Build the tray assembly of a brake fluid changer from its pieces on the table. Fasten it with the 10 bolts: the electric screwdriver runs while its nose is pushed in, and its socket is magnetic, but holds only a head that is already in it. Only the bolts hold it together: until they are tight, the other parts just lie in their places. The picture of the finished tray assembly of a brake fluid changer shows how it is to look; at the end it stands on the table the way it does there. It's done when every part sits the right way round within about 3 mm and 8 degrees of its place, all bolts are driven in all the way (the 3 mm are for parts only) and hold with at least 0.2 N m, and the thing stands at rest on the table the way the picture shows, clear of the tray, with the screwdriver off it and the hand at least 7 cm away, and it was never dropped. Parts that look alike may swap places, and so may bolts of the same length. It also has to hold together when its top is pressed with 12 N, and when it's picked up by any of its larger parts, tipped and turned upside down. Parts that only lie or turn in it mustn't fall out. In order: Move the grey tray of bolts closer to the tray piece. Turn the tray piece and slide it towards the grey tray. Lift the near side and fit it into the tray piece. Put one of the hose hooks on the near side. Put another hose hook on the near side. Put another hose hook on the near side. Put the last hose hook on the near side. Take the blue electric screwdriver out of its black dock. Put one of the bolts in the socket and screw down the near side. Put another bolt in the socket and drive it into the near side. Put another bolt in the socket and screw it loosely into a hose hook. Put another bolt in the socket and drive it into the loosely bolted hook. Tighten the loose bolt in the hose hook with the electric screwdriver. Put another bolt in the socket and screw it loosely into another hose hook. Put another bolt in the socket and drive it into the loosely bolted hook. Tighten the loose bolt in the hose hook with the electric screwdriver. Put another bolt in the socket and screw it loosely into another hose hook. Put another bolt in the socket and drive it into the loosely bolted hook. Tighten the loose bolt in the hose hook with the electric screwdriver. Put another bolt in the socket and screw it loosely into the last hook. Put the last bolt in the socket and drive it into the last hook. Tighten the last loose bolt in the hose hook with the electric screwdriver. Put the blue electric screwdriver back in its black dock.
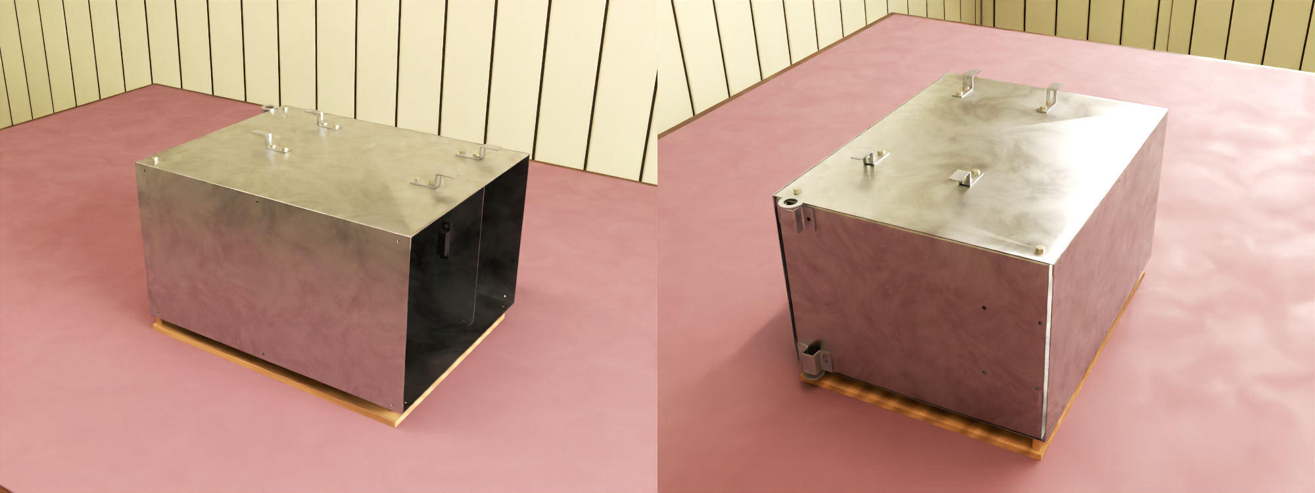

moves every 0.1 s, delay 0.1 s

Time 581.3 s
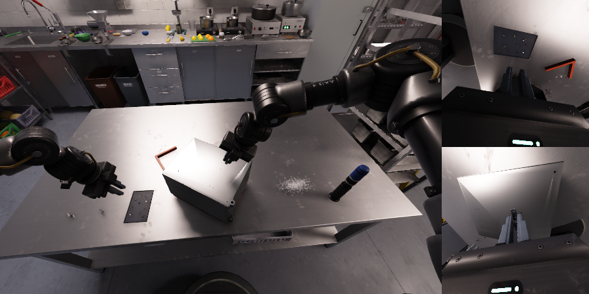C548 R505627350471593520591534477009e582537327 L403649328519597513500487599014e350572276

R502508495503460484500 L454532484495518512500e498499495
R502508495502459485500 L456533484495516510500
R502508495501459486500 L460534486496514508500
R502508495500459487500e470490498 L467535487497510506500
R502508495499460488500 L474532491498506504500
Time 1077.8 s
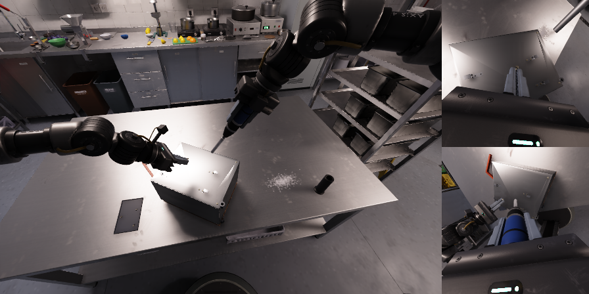C548 R510583351451587501587549500037e598520317 L471627350562570535550499413002e373562307

R501499500 L536493506515514505500
R500498500 L528493504508508502500
L519495502
L510496501501501500500
R499499499 L505497501
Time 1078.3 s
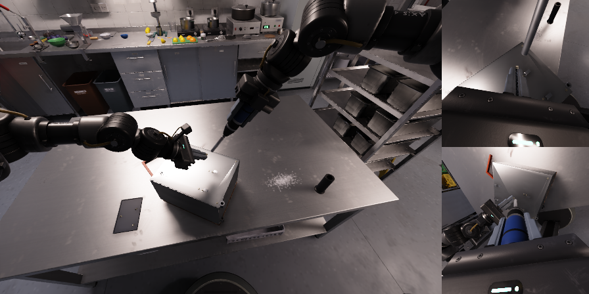C548 R510582351450587501587550500037e598519317 L486623352565567536533518407002e382560314

hold
hold
L501500499
hold
hold
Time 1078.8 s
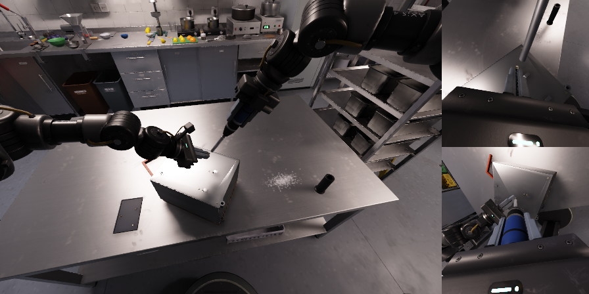C548 R510582351450587501587550500037e598520317 L487622352565567536532518407002e382560314

hold
hold
hold
hold
hold
hold
hold
hold
L500499500
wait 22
B500500501
R497499500500499500500 L496500499500499500500 B500500509
R490499500500497500500 L489500498500497500500 B500500524
R477499500500495500500 L477500497500495500500 B500500540
R467498500500494500500 L468500495500494499500 B500500552
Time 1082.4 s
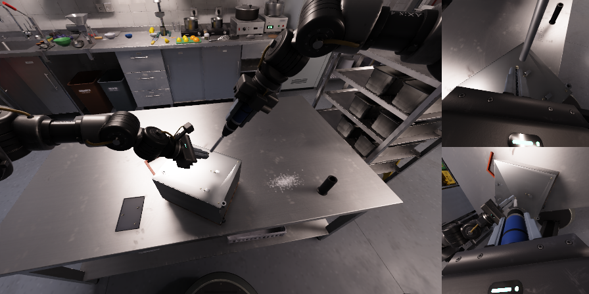C548 R507583351450587499587550502037e591519320 L484622352563568538535519408002e376560310

R465498500501494500500e470495509 L466500495500494499500 B500500563
R471498499501495500500 L471499494500495500500 B500500570
R480498498501496500500 L480498495500496500500 B500500571
R490498497 L490499496500497500500 B500500569
R499498499 L499499498 B500500565
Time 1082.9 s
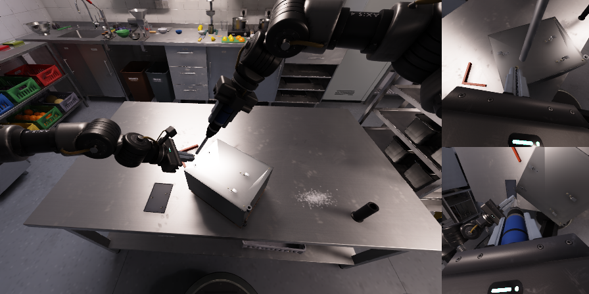C548 R494584352451587495586549510037e581519323 L472624350560567543543518411002e368561301

R507498500 L506500500500501501500 B500500556
R514499500500502500500 L514500502500503500500 B500500544
R522498500500504501500 L522499504500505500500 B500500530
R530498500500506501500 L529499505500506500500 B500500514
R535498499500507501500 L533499504500506501500
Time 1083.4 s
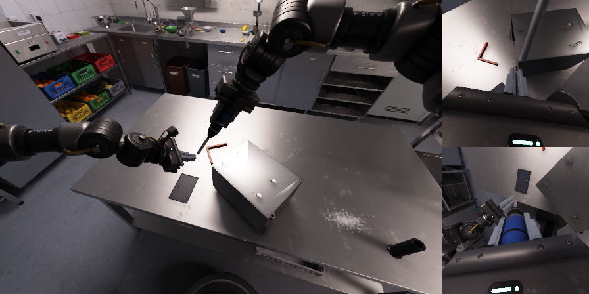C548 R500583352451587497587549507037e591520320 L477623351562567540539518410002e376562309

R532499499500506500500 L531500503500505501500e523498517
R521499498499504500500 L521500502501504500500
R508499498 L509500500
R500499498
hold
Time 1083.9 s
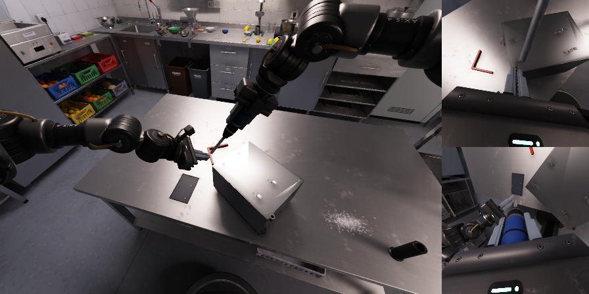C548 R509585351450587500587550501037e597521317 L486625352564567537533519407002e381563314

hold
hold
hold
hold
hold
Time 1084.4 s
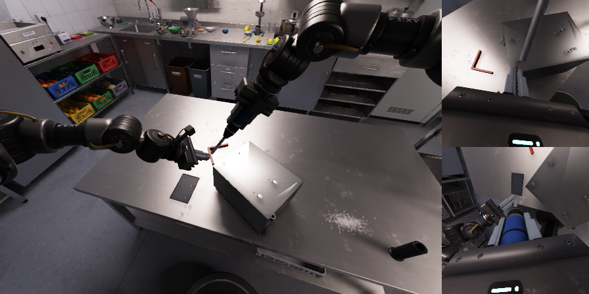C548 R510585351450587500587550501037e598521317 L487625352565567537533519407002e382563314

hold
hold
hold
hold
hold
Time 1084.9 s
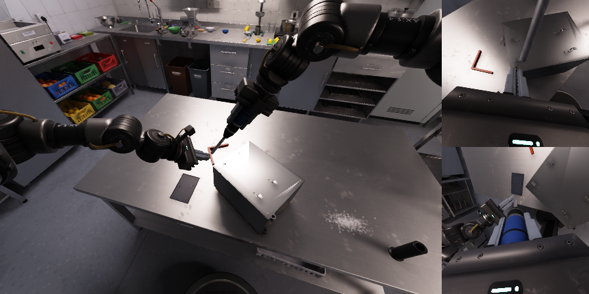C548 R510585351451587500587549501037e598521317 L487625352565567537533519407002e382563314

hold
hold
hold
hold
hold
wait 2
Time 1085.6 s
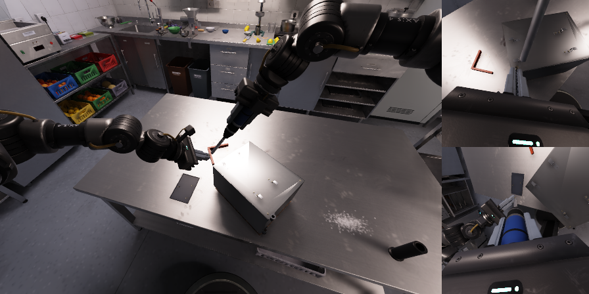C548 R510585351451587500587549501037e598521317 L487625352565567537533519407002e382563314

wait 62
R499500501
R498501502
R497503503
R496505503
R495506502
R495506500
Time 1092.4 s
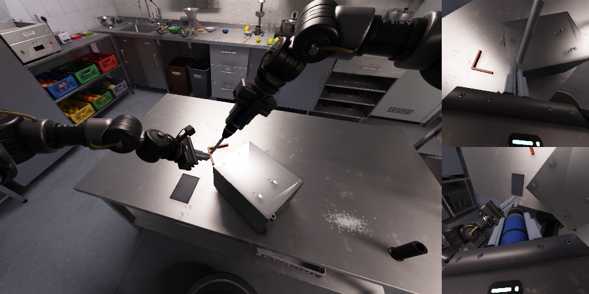C548 R508587353451587500587549501037e596523319 L487625352565567537533519407002e382563314

R496505499 L500499499
R497505499
R497504500
R497505500
R497505500
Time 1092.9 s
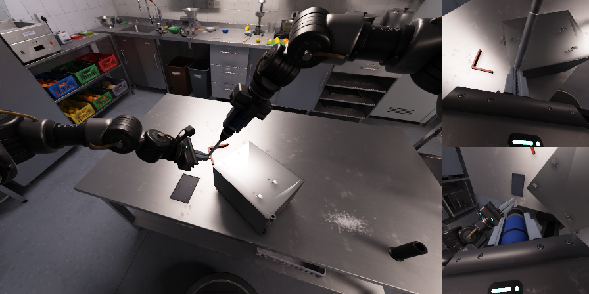C548 R506589353451587500587549501037e595524320 L486625352564568537533519408002e382563314

R497505499
hold
R498502499
hold
hold
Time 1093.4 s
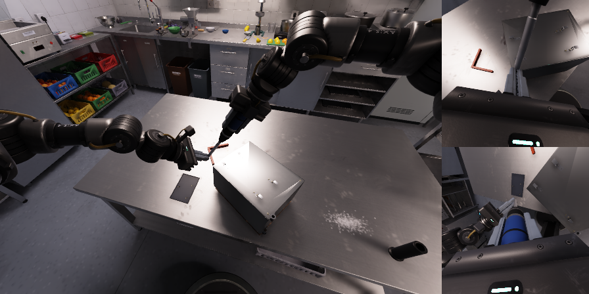C548 R506590353451587500587549501037e594525320 L486625352564568536533519407002e382563314

hold
hold
hold
hold
hold
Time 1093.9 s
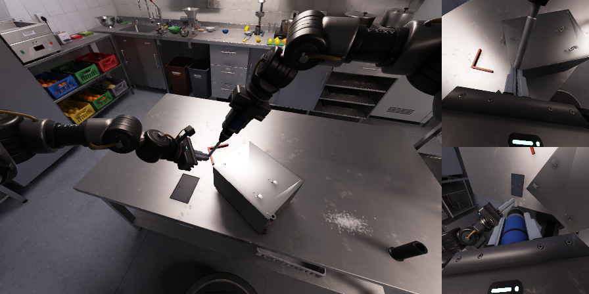C548 R506590353451587500587549501037e594525320 L486625352564568536533519408002e382563314

hold
hold
hold
hold
hold
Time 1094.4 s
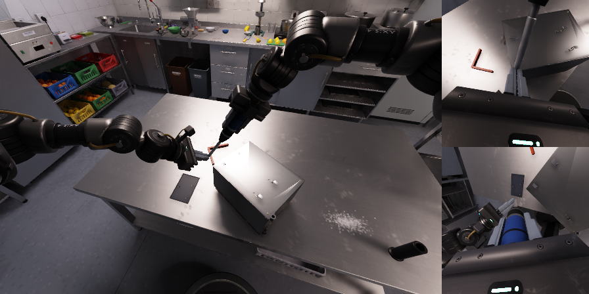C548 R506590353451587500587549501037e594524320 L486625352564568537533519408001e382563314

hold
hold
hold
hold
hold
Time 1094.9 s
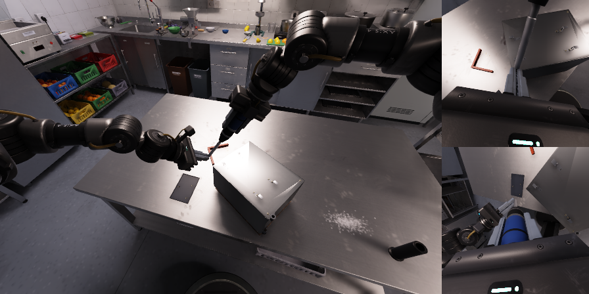C548 R506590353451587500587549501037e594524320 L486625352564568537533519408002e382563314

hold
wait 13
L503497500501500499514
L503497500501500499510
R499500499
R499499498
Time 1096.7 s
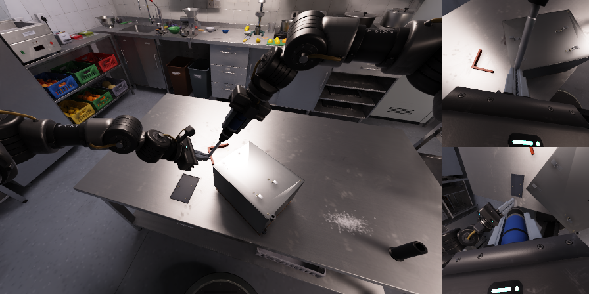C548 R506590353451587501587549501037e594524320 L486625352564568537533519408012e382563314

R500498498
R500497498
R500497498
L501498500
hold
